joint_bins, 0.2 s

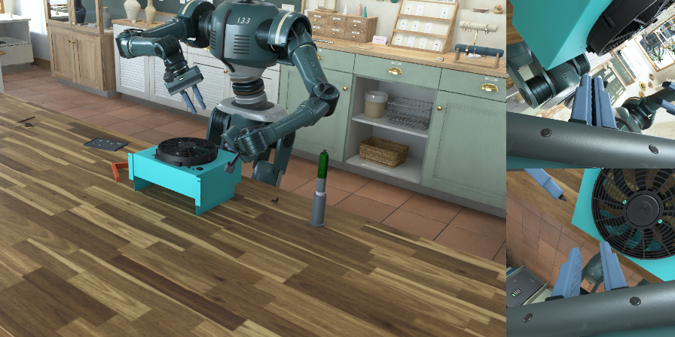R joints 80 9 -79 85 -81 78 38, 407 111 291, -23 42 -88, 52 -71 -47, 23. L joints 49 49 -60 66 -49 102 18, 406 242 197, -49 -79 -37, 37 -57 73, 2. Torso joints 471. Base. Camera 1641 1207 770, -75 -53 -38, -59 80 5

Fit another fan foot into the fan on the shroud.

131 104 121 114 118 130 86 52 117 123 138 133 143 131 97 3 128 128 128 128
